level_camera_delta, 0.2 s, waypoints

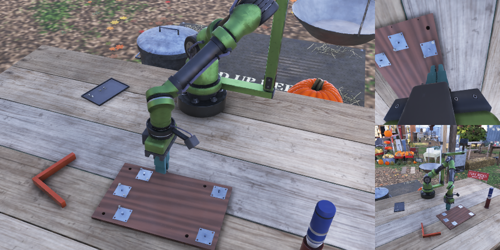R -75 696 672, -4 100 1, 34 0 94, 6. Camera 1502, -1 64 77, 100 1 0

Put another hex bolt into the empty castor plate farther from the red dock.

R539499490506501516501
